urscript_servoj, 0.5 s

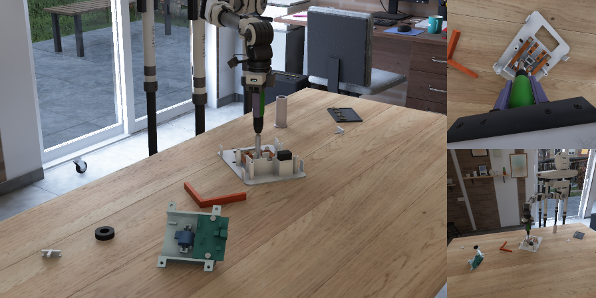R joints 79 95 -98 54 99 -87 134, 655 -530 184, 1 0 -100, -35 94 0, 35. Torso joints 671. Base. Camera 1671 -1985 779, -57 73 -37, 79 62 0
servoj([1.3758, 1.6652, -1.7069, 0.9457, 1.7302, -1.5112, 2.3407])
rq_move(175)
set_torso([0.671])
set_base([0.000, 0.000, 0.0000])

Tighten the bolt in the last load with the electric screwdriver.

servoj([1.3726, 1.6584, -1.7107, 0.9428, 1.7252, -1.5054, 2.3408])
rq_move(198)
set_base([0.000, 0.000, -0.0001])
